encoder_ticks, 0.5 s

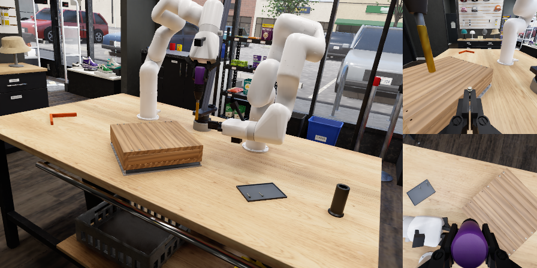R joints 124 19 -70 93 1 61 -135, 367 175 356, 41 11 -90, 24 -97 -1, 36. L joints -94 12 60 160 58 84 17, 304 224 150, 8 -99 -8, -100 -8 0, 2. Camera 1324 738 522, -82 -46 -34, -51 85 9
3461,2269,1253,3105,2062,2745,509,36,974,2182,2735,3870,2704,3002,2241,2

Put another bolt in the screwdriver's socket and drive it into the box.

3570,2238,1232,3113,2024,2761,538,1,974,2180,2736,3870,2705,3003,2241,0
